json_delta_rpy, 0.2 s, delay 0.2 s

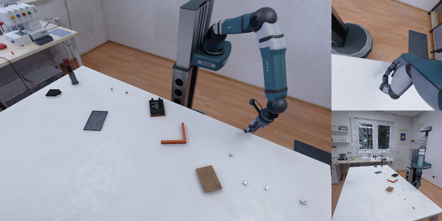R 393 -373 40, -43 -41 -80, 41 71 -58, 0, tips 18 34 106, 19 56 108, 7 43 69. Base. Camera 266 -1084 780, -31 63 -71, 89 46 2

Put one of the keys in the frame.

{"arm": {"position": {"x": -2.8, "y": 3.8, "z": 1.7}, "rotation": {"roll": 3.2, "pitch": 0.8, "yaw": 7.2}}}
